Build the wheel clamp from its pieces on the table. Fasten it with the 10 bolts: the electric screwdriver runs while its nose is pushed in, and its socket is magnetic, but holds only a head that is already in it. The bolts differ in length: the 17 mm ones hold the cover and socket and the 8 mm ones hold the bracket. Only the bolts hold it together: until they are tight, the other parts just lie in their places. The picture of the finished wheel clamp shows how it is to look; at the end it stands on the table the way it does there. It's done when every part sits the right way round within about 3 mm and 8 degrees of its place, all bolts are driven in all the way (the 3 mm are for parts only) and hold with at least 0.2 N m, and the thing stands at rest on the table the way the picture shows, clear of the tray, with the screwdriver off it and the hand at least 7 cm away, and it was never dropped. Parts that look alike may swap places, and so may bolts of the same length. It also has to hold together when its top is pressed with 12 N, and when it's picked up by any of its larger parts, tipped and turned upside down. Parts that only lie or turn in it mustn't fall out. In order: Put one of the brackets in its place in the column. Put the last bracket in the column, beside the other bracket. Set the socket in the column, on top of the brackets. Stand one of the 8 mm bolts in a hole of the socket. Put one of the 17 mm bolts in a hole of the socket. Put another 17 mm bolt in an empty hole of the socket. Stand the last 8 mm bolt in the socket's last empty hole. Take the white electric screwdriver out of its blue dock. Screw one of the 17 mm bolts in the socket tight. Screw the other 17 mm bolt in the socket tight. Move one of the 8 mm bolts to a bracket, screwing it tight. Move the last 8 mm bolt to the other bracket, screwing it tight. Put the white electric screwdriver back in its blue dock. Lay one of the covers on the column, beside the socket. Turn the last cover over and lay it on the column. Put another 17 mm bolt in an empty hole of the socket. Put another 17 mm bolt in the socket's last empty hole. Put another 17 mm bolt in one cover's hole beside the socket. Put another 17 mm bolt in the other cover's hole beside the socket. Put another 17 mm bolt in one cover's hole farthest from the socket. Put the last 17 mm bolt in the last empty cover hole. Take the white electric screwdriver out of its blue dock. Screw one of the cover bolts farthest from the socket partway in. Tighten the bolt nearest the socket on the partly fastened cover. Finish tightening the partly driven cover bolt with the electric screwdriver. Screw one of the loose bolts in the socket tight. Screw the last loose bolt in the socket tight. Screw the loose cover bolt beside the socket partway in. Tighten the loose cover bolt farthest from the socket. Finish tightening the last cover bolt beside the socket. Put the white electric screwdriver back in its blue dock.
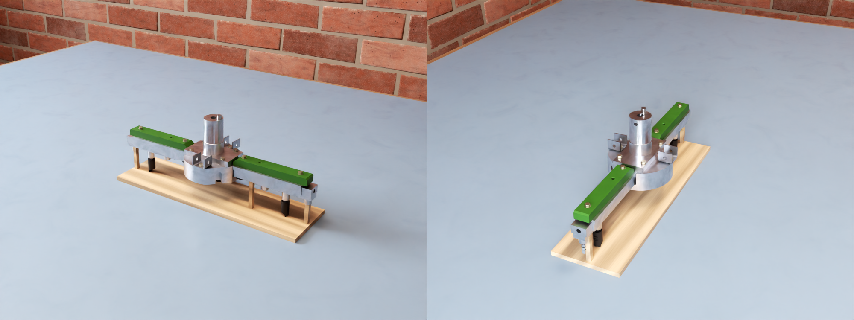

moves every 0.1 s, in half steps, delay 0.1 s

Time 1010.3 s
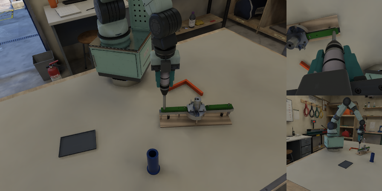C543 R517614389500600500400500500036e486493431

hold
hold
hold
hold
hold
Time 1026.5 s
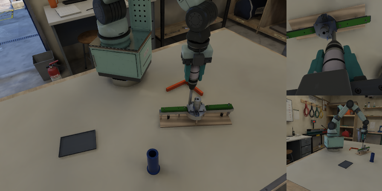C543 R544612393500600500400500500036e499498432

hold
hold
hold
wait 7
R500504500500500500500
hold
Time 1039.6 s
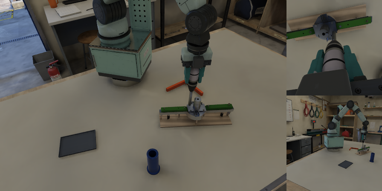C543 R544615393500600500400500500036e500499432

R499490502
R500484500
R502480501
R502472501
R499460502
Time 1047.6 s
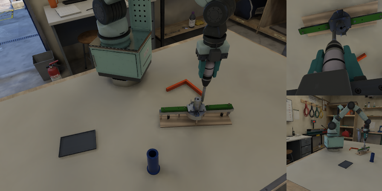C543 R557610394500600500400500500036e505501433

R500506500
R500504500
hold
R500500500
R499500502
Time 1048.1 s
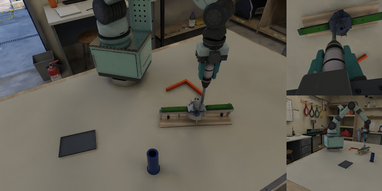C543 R557611394500600500400500500036e506502432

R499502502
hold
R498500499
R500502500
hold
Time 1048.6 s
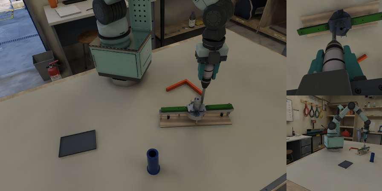C543 R557612394500600500400500500036e506502432

R500498500
hold
hold
R499498502
hold
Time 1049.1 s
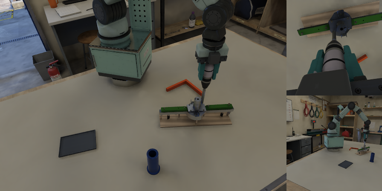C543 R557612394501600499400501500036e506502432

hold
hold
hold
hold
hold
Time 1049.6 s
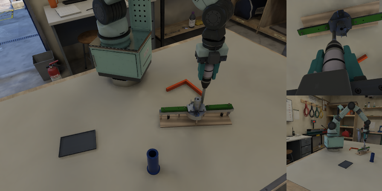C543 R557612394501600499400501500036e506502432

R500500500
R500502500
hold
R502502501
R503502499
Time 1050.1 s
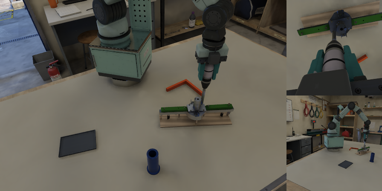C543 R557612394501600499400501500036e506502432

hold
R500500500
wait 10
R500502500
R500504500
R500506500
R500506500
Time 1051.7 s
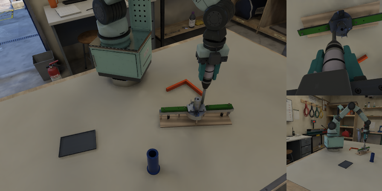C543 R557613393500600499400500500036e506503432

R500506500
hold
R500506500
R500508500
hold
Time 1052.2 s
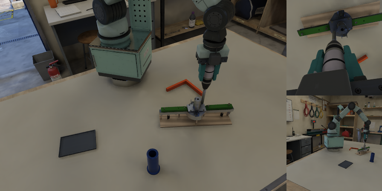C543 R557613393500600500400500500036e507503432

hold
hold
hold
R499506502
R499508502
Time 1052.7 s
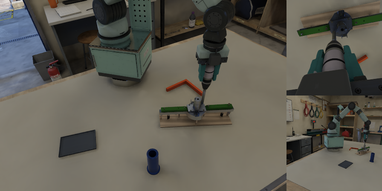C543 R557613393500600500400500500036e507503431

hold
hold
hold
hold
R500508500
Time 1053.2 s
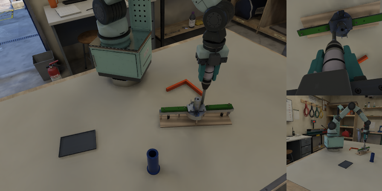C543 R557613393500600499400500500036e507503432

hold
hold
hold
hold
R500508500
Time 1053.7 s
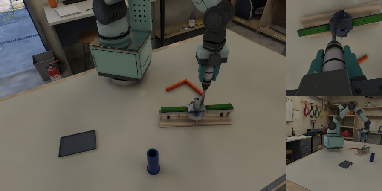C543 R557614393500600500400500500036e507503431

hold
hold
hold
hold
hold
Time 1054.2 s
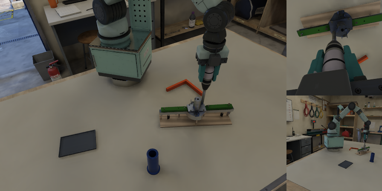C543 R557614393500600500400500500036e507503431

hold
hold
R499508502
hold
hold
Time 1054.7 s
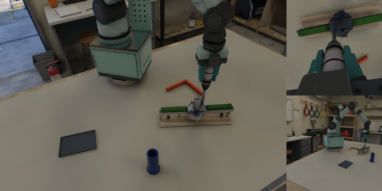C543 R557614393500600499400500500036e507503431

R500506500
hold
hold
R500508500
hold
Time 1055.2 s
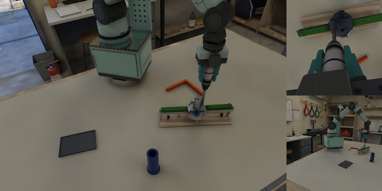C543 R557614393500600500400500500036e507503431

hold
hold
hold
hold
hold
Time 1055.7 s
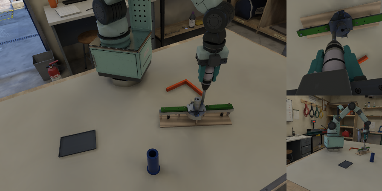C543 R557614393500600500400500500036e507503431

hold
hold
hold
hold
hold
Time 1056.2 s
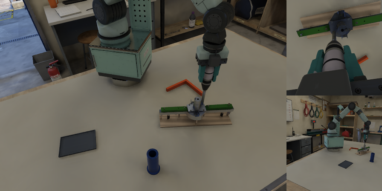C543 R557614393500600500400500500036e507504431

R499508502
hold
hold
hold
hold
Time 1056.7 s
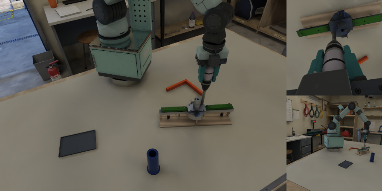C543 R557615393500600499400500500036e507503431

hold
hold
R500508500
hold
hold
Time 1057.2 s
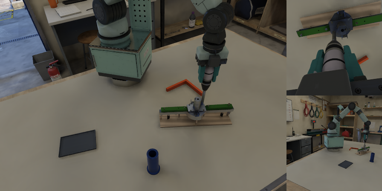C543 R557615393500600500400500500036e507504431

hold
hold
hold
hold
hold
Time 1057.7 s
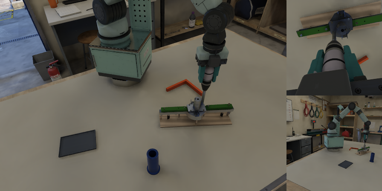C543 R557615393500600500400500500036e507504431

hold
hold
hold
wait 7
R499500502
R499494502
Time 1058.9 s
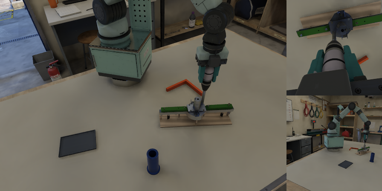C543 R557615393500600500400500500036e507504431

R499490502
R499486502
R502478501
R501472498
R501466496
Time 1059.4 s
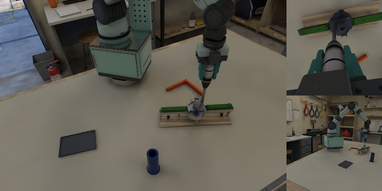C543 R557611394500600500400500500036e506502432

R502456489
R501450484
R500456476
R500474471
R500494468
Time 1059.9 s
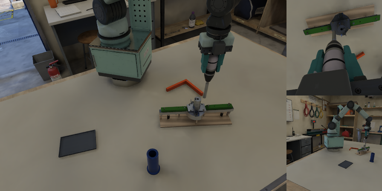C543 R557600389500600500400500500036e503499433

R499514473
R500528478
R501534488
R501530496
R498518499
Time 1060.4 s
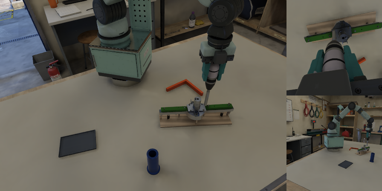C543 R557606384500600500400500500036e505503429

R499508502
hold
R500500500
hold
hold
hold
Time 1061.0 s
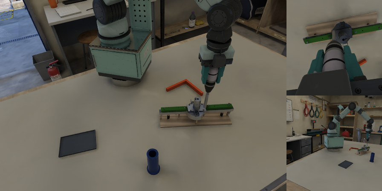C543 R557609384500600500400500500036e506505428

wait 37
R499500502
R499504504
R501506506
R501506506
R501506506
R501508503
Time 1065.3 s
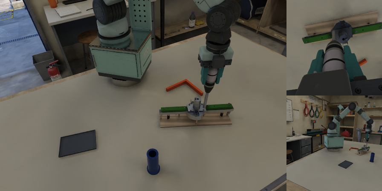C543 R557610385500600500400500500036e506505428

R500508500
R500506500
R500502500
R502502501
R502502501
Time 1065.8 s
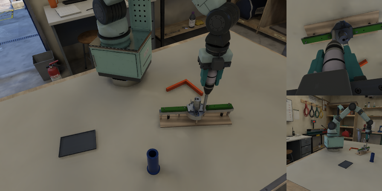C543 R557612385500600500400500500036e507506428

R500502500
hold
R500502500
R500502500
R500502500
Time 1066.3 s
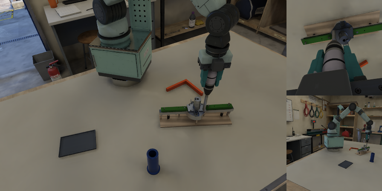C543 R557614385500600500400500500036e507506427

R500498500
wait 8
R500502500
R500506500
R500510500
hold
hold
R499506502
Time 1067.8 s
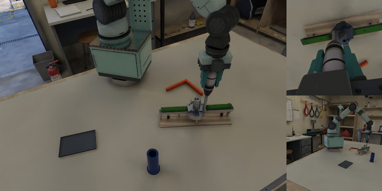C543 R557614385500600500400500500036e507506427

R500506500
R500508500
hold
hold
R499508502
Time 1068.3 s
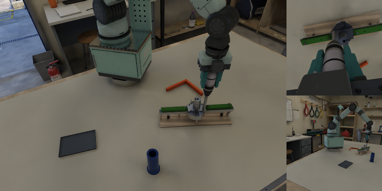C543 R557615385500600500400500499036e507507427

hold
hold
R500508500
hold
hold
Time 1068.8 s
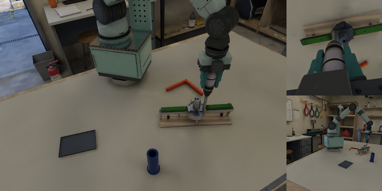C543 R557615385500600500400500500036e507507427

hold
R499508502
hold
R500510500
hold
R500508500
hold
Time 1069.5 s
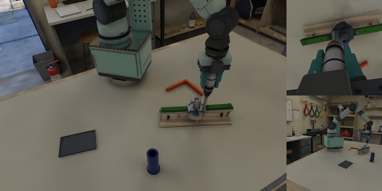C543 R557615385500600500400500500036e508507427

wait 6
R499510502
hold
R499508502
hold
hold
hold
hold
R500510500
hold
hold
hold
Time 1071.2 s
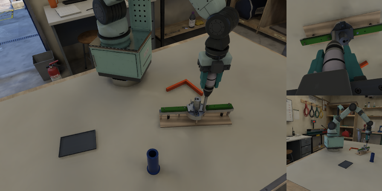C543 R557615385500600500400500500036e508507427

hold
hold
hold
hold
hold
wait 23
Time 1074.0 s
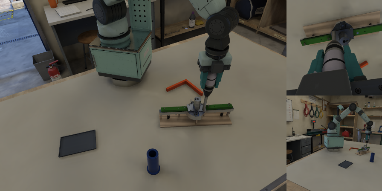C543 R557615385500600500400500500036e508507427

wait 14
R500506500
R500502500
R500496500
R500490500
R500488500
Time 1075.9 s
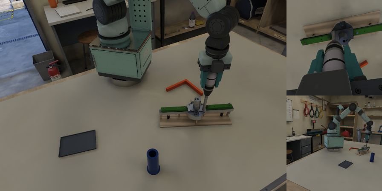C543 R557614385500600500400500500036e507507427

R500484500
R504482501
R511480505
R517478507
R519478508
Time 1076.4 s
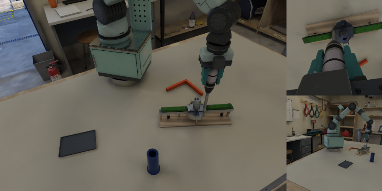C543 R558611386500600500400500500036e507505428

R517480507
R516486506
R512492503
R509498504
hold
